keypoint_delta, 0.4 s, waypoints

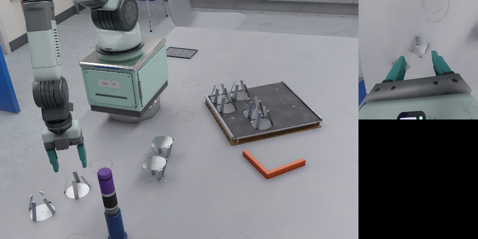R -353 715 963, 1 100 0, 99 -1 15, 66. Camera 812, -4 52 85, 100 7 0

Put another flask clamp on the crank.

R503529498508499502492499499
